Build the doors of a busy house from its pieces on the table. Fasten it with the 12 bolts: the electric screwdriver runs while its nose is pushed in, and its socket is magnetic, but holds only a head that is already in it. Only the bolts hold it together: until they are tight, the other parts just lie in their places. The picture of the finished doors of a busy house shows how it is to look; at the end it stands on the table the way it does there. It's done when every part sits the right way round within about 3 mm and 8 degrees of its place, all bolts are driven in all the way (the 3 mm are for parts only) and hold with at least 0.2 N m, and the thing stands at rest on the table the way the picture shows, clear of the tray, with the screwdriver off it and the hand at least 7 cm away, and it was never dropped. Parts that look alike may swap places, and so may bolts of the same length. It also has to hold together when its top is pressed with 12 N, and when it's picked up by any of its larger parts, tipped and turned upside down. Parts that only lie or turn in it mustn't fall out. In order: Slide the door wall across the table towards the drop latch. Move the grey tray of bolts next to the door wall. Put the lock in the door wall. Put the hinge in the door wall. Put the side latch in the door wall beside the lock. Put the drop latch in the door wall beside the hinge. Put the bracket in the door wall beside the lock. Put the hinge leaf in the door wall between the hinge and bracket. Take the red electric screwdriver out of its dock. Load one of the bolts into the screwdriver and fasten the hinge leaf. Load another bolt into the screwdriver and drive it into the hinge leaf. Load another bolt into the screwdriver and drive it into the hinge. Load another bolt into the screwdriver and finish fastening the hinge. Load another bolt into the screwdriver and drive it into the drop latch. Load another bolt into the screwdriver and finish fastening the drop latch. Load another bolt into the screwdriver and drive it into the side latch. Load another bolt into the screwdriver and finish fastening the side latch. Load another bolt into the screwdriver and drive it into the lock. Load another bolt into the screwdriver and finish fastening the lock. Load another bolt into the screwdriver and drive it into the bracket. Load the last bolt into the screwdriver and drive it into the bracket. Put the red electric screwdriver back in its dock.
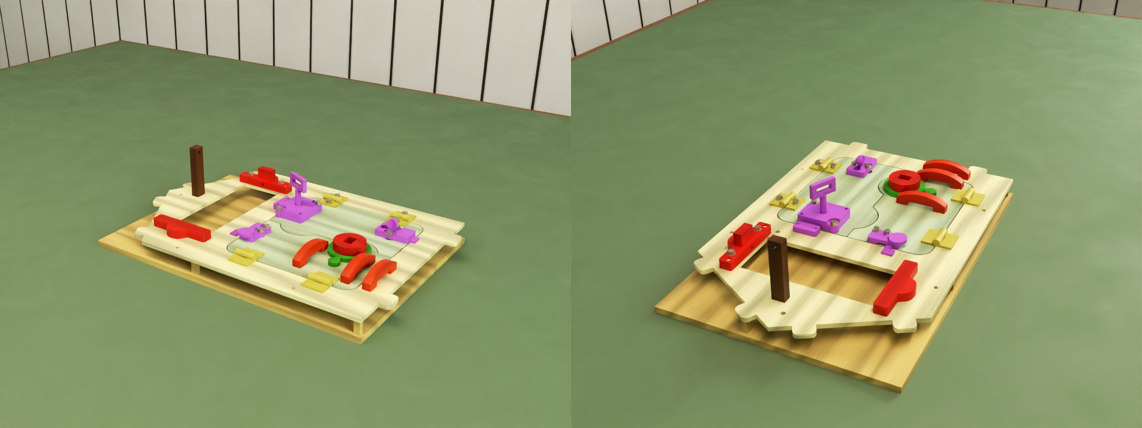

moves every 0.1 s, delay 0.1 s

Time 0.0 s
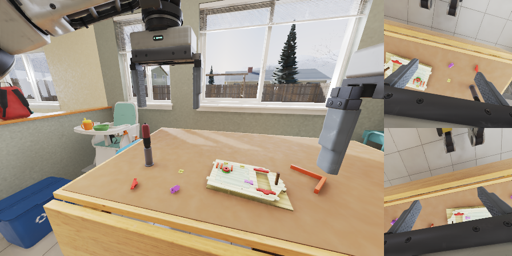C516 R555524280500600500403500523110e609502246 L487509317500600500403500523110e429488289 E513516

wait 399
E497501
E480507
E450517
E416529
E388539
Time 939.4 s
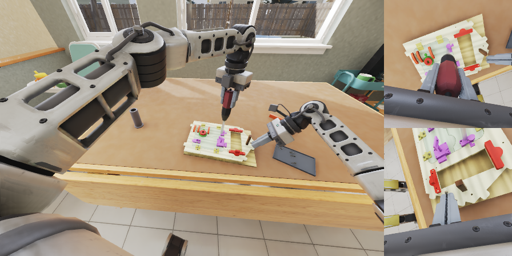C542 R561602335435576503525519595002e597566262 L535569360502600501571500430034e476517317 E520542

R487507502515481505500 L501506500
R493510502509488503500
R496511502504494502500
R499511501
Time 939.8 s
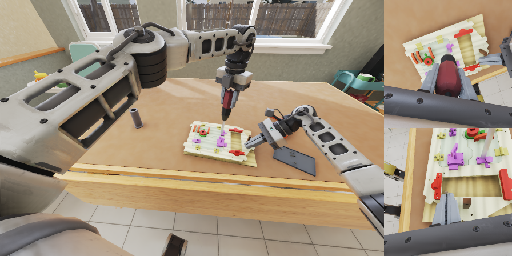C542 R555605336429571499500500600002e593568264 L535569360501600501571500430034e477517317 E520542

R500509500
R500507500
R500504501
hold
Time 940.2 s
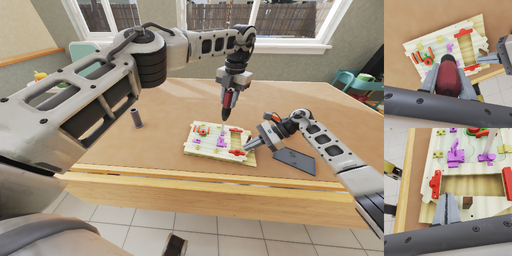C542 R555608336429570499499500600002e592569265 L535569360501600501571500430034e477517317 E520542

hold
hold
L500505501
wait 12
L501503501
L500499501
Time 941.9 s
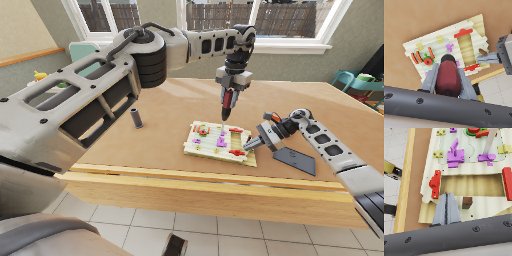C542 R555608336429570499499500600002e591568265 L535569360501600501571500430034e477517317 E520542

L500495500
L500491500
L500483500
L500473500
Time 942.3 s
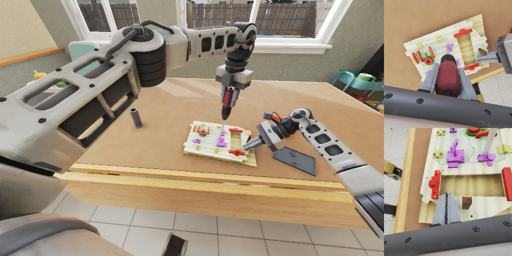C542 R555608336429570499499500600002e591568265 L535567360501600501571500430034e477516316 E520542

L500477501
L500488501
R502498500
R504491499
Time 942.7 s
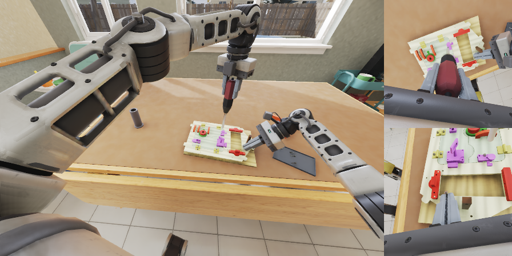C542 R555608336429570499499500600002e591568265 L535559360501600501571500430034e479513315 E520542

R503479500500501499500
R500470502
R495464505500502500500
R489460507500504500500
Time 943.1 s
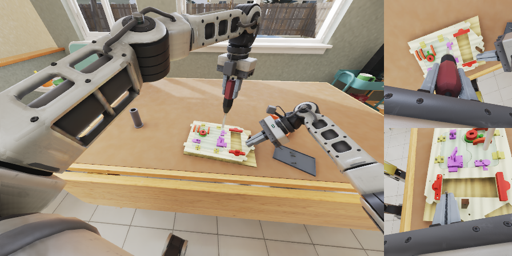C542 R556600336430571500500500600002e593566265 L535559360501600501571500430034e479513315 E520542

R484459510500506500500 L493494501499500497500
R480462514500507500500 L482485502497500492500
R473472518500509500500e488493513 L470482505496499487500
R466487523500511500500 L462487506494500484500e436496513
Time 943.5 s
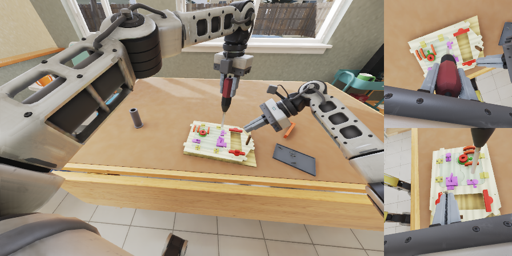C542 R548581342430571507510500600002e592560269 L530555361509600498571492430034e465511319 E520542

R464503525500512500500 L459492507493500482500
R467517523501511500500 L459494507493500482500
R473527518501509501500 L462496505494500483500
R480533514501507501500 L468499504494500485500
